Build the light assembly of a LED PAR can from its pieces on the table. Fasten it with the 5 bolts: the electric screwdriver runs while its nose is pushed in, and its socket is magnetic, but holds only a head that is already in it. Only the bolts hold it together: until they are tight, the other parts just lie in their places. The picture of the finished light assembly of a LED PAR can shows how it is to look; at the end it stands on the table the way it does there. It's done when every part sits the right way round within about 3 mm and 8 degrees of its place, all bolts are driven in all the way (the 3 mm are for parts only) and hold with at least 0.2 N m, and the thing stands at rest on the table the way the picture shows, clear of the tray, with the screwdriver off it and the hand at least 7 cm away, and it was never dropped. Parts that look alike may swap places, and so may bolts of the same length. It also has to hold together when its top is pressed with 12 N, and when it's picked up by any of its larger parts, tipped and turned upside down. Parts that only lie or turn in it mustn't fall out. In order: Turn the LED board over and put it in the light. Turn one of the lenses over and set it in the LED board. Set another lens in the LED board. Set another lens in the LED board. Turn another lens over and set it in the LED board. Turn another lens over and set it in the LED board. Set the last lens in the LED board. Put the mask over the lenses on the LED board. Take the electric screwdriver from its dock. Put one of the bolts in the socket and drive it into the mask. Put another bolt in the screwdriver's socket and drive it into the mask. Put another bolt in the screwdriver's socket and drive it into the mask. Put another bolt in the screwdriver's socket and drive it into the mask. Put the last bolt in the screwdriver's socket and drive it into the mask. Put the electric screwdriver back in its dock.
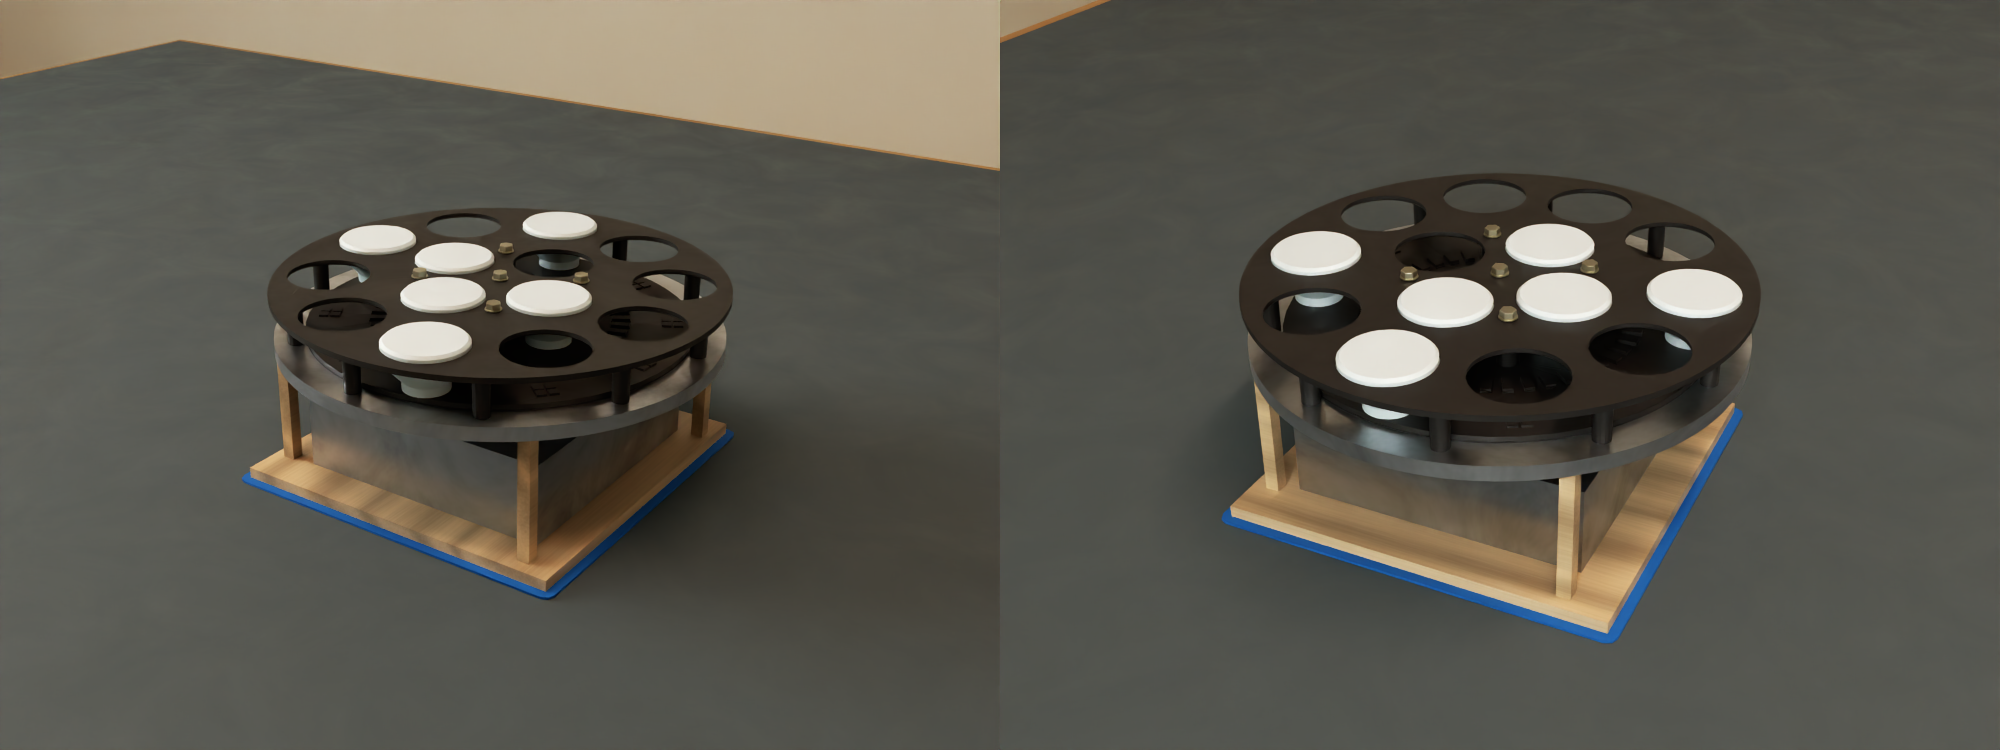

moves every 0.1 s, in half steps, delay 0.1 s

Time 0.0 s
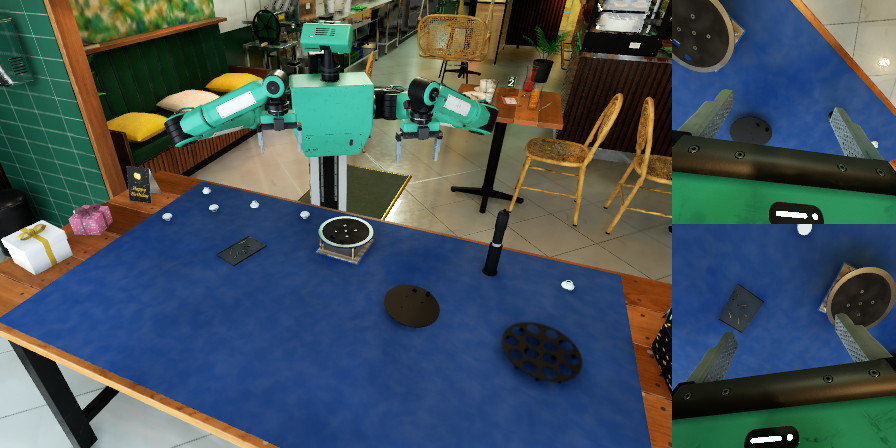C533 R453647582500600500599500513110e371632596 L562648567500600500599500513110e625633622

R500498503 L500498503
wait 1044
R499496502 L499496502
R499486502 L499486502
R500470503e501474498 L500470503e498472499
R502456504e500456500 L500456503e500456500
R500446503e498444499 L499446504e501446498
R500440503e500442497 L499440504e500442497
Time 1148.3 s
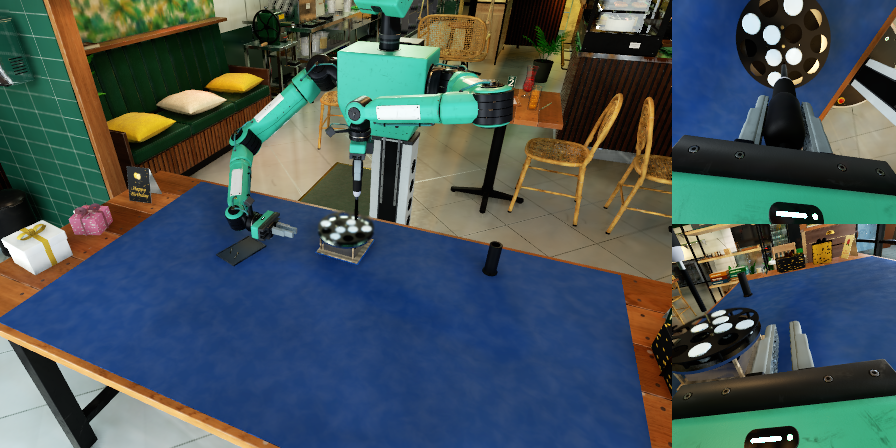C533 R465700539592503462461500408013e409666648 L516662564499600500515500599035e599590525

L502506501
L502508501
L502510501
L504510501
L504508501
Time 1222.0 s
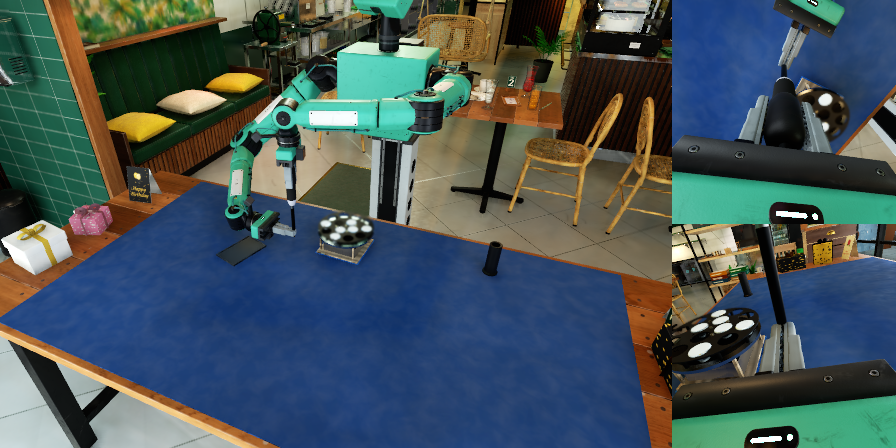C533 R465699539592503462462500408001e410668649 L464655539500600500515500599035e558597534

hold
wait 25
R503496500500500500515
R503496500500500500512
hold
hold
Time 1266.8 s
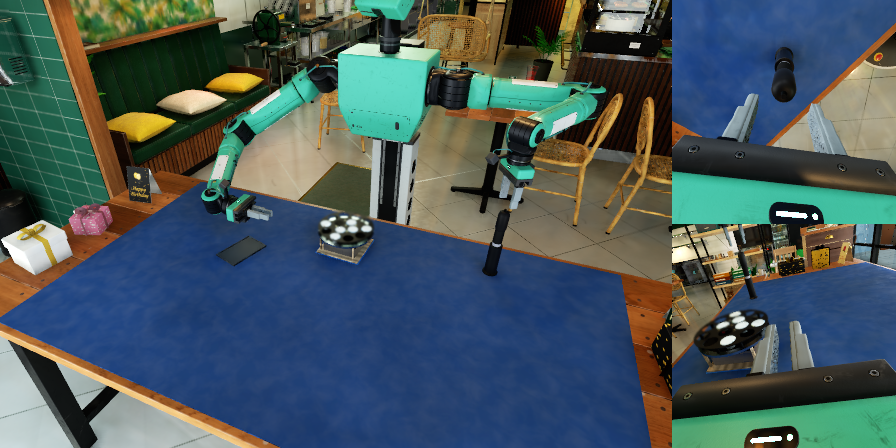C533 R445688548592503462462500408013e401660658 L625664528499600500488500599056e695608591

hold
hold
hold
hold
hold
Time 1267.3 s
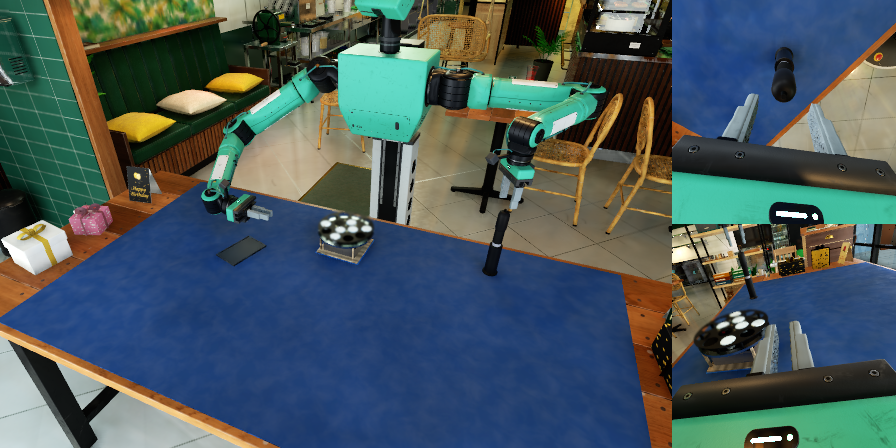C533 R445688548592503462462500408013e401660658 L625664528499600500488500599056e695608591

done
